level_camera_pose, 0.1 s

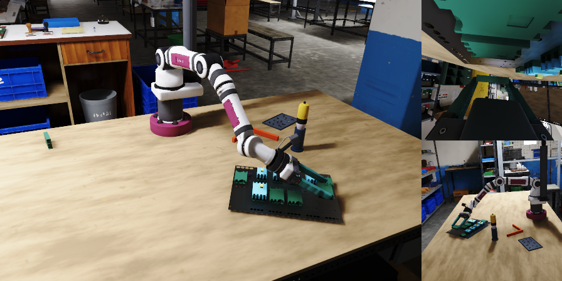R 335 562 789, 88 45 -13, 15 0 99, 64. Camera 621, 1 47 88, 100 -2 0
R584640447588545487515500599064

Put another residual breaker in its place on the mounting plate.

R588644446589543488513501599055
